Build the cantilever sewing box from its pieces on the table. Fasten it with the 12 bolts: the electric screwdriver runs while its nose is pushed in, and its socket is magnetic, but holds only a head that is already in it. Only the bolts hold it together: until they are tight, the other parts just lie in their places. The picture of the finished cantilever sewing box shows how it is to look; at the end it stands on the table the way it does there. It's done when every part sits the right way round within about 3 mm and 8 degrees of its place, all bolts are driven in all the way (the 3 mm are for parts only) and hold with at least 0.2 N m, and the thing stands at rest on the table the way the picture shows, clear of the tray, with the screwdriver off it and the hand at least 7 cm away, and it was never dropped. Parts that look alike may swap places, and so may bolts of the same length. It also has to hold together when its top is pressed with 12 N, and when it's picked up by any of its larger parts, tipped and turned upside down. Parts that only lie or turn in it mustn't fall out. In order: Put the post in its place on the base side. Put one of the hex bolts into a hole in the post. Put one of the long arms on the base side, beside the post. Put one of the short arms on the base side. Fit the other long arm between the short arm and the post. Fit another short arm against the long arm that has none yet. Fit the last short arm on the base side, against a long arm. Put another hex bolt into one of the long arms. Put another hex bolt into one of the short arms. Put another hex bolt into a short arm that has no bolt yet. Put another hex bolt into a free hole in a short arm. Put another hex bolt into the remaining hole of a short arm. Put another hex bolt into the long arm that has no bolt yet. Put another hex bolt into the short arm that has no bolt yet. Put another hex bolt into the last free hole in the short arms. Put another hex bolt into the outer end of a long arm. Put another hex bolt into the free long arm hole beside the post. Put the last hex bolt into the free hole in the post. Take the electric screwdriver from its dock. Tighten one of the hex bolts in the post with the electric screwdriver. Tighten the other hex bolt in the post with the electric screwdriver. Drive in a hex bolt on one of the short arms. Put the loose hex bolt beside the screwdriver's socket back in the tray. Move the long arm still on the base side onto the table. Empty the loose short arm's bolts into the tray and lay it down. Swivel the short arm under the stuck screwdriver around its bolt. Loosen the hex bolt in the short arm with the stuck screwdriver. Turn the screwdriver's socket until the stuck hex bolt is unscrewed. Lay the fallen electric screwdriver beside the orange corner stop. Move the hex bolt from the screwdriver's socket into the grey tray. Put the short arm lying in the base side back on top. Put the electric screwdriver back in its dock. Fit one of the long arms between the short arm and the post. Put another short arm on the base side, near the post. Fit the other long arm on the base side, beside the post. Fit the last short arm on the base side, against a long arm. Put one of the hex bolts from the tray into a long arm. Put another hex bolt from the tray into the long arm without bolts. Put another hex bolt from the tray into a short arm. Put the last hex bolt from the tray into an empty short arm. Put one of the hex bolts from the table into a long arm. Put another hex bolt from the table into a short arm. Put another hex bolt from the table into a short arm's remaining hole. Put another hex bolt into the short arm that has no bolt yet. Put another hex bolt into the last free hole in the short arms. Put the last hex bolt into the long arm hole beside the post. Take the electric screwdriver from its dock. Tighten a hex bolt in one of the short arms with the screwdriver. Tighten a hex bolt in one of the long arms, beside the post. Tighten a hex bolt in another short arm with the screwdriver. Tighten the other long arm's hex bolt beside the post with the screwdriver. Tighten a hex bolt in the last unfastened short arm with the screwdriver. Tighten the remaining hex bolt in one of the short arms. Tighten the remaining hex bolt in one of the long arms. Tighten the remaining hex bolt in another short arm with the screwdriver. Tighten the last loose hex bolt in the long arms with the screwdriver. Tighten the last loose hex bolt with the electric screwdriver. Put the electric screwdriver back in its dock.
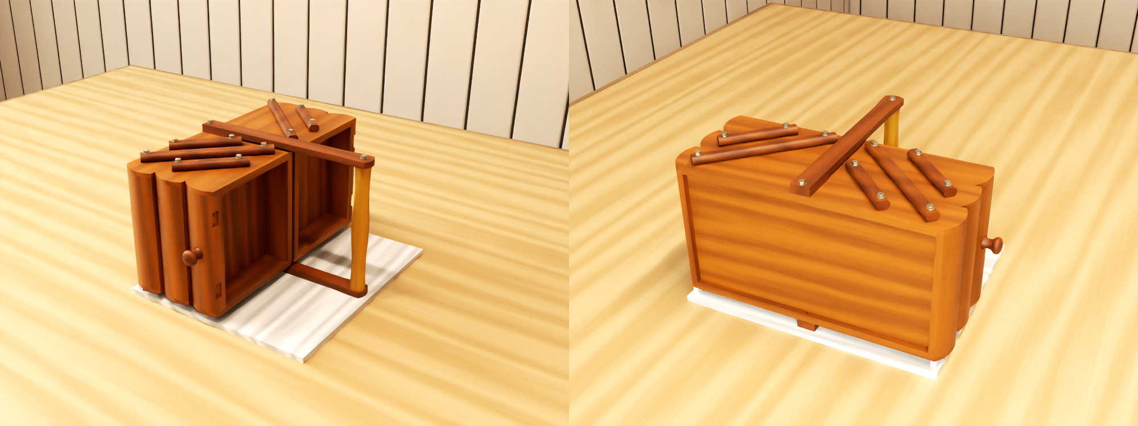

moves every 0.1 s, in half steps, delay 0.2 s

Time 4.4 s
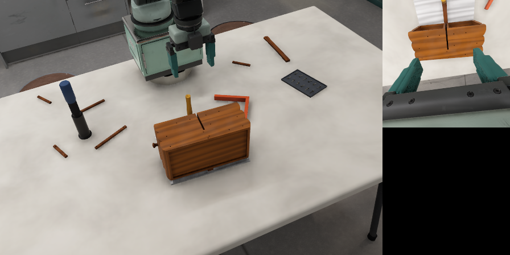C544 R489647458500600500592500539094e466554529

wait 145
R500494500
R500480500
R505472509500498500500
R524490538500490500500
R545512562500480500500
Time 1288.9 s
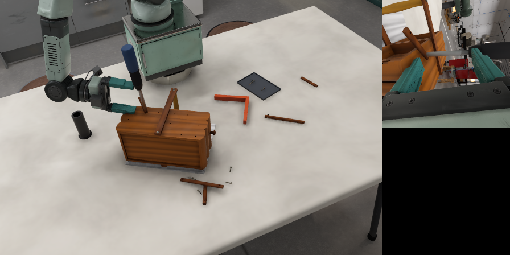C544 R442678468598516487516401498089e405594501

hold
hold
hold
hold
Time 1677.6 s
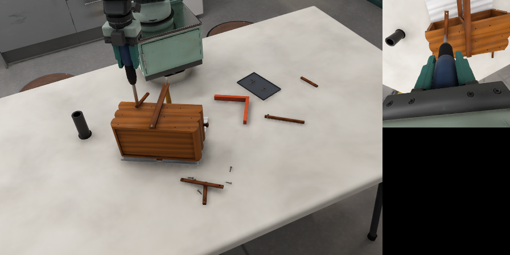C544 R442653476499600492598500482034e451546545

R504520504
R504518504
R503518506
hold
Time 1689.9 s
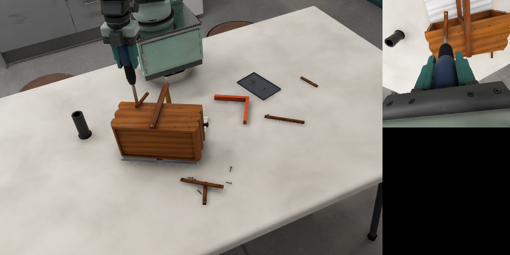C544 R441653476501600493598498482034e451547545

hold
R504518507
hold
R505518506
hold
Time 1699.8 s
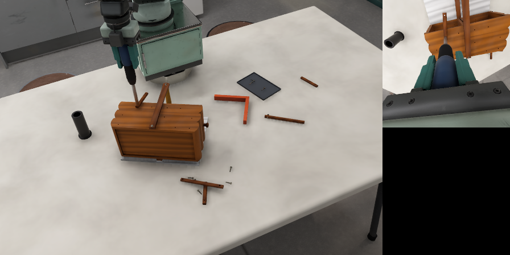C544 R442654476501600494598498482035e451547544

hold
R501512501503500500500
R501514501
R500514503500500500500
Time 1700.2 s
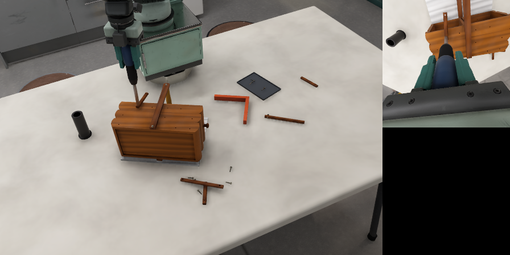C544 R443654476497600494598502483034e452547544

hold
R499512501
hold
hold
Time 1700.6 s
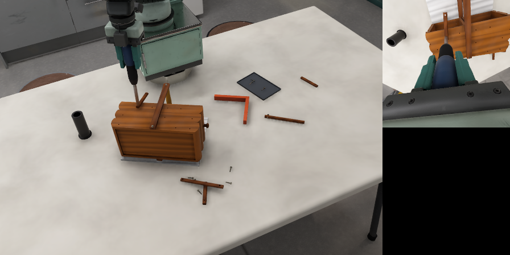C544 R443654476497600494598502483034e452547545

R499514501
R499512501
hold
hold
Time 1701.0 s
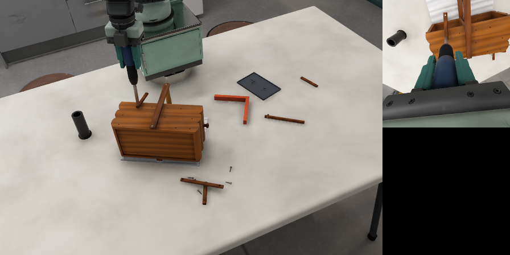C544 R443654476497600494598502483034e452547545

hold
hold
hold
hold
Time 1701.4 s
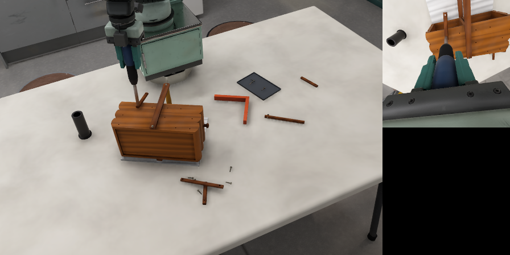C544 R443654476497600494598502483034e452547545

hold
hold
hold
hold
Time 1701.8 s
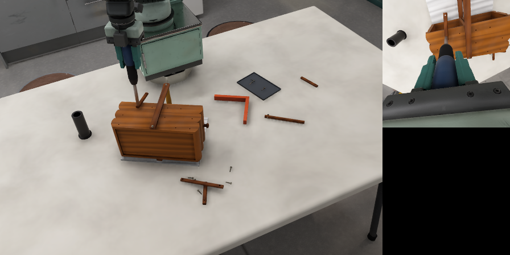C544 R443654476497600494598502483034e452547545

R500512503501502499500
hold
hold
hold
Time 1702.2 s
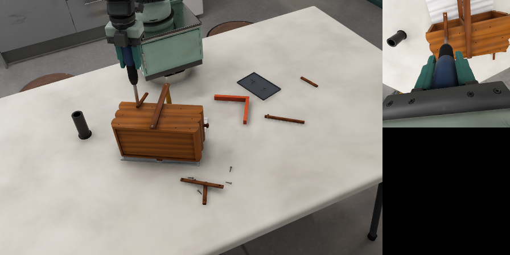C544 R443654476497600494598502482034e452547545

hold
hold
hold
R497514503
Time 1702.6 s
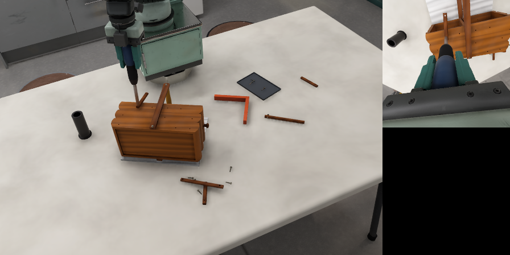C544 R443654476497600494598502482034e452547545

R497512503
hold
hold
R498514504501500499500
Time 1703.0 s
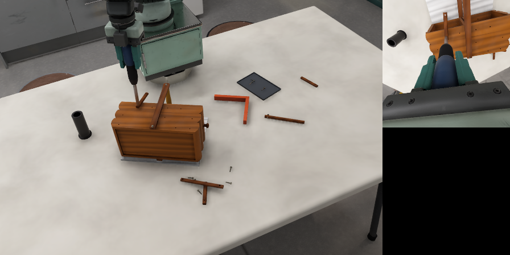C544 R443654476497600494598502482034e452547545

R498512504
hold
hold
hold
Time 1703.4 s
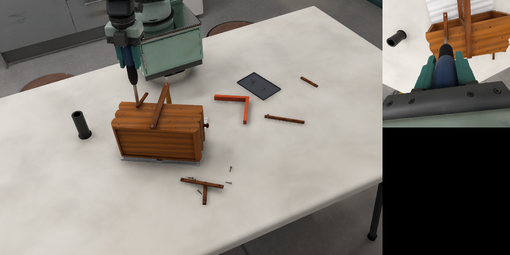C544 R443654476497600494598502482034e452547545

R498512504502500496500
hold
hold
hold
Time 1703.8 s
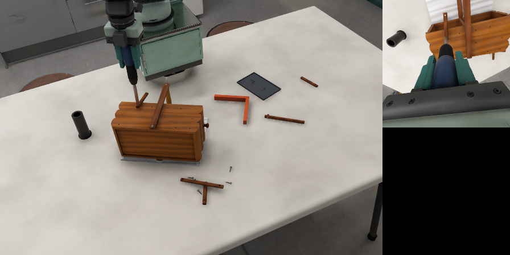C544 R443654476497600494598502482034e452547545

hold
hold
R497514503
hold
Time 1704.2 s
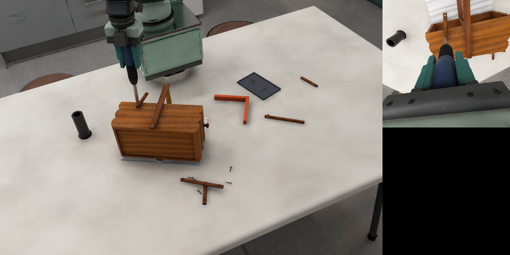C544 R443654476497600494598502482034e452547545

hold
hold
R497512503
R497512503502500496500
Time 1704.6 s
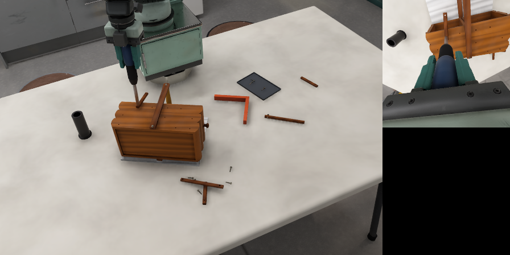C544 R443654476497600494598502482034e452547545

hold
hold
hold
R497512503502500496500
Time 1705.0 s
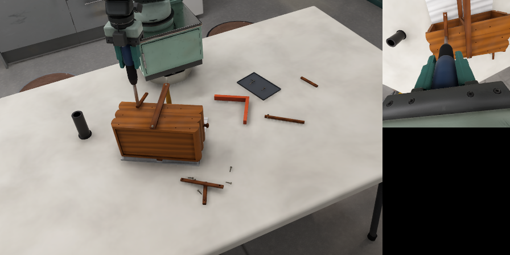C544 R443654476498600493598501482034e452547545

hold
hold
hold
hold
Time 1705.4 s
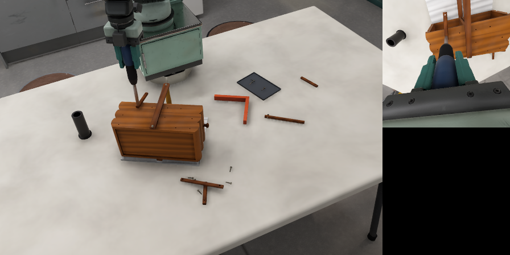C544 R443654476498600493598501483034e452547545

R498512504
hold
hold
hold
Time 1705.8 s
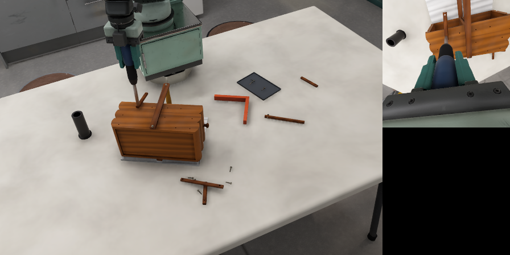C544 R443654476498600493598501483034e452546545

R497512503503500494500
hold
hold
R498512504
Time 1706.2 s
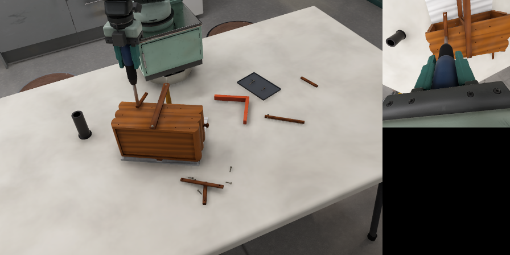C544 R442654476498600493598500483034e452547545

hold
hold
hold
hold
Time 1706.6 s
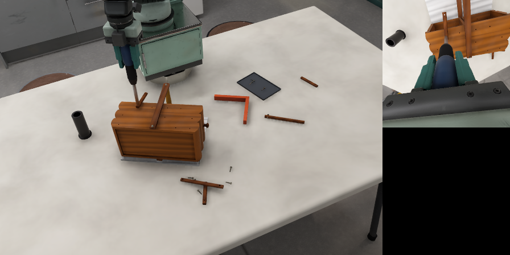C544 R442654476499600493598500483034e452547545

hold
R498514504
hold
R498514504
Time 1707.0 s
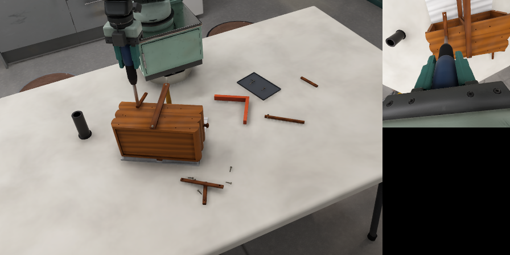C544 R442654476498600493598500483034e452547545

hold
R497512506503500494500
hold
hold
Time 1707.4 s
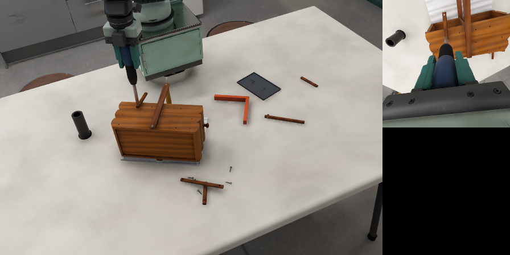C544 R442654476499600493599500483034e452546545

hold
R498514504
hold
hold
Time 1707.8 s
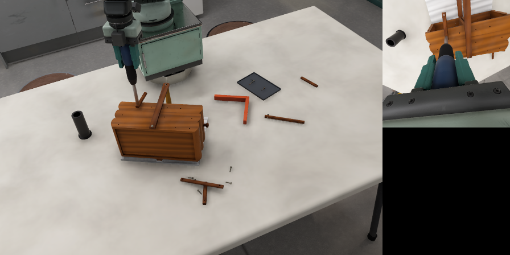C544 R442654476499600493598500483034e451547545

hold
hold
hold
hold
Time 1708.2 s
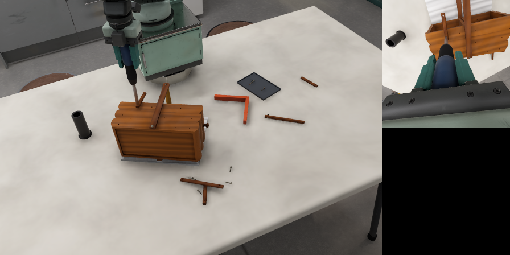C544 R442654476499600494599500483034e451547545

hold
hold
hold
hold
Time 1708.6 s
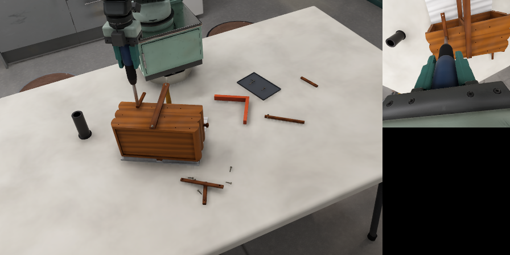C544 R442654476499600494598500483034e451547545

hold
hold
hold
hold
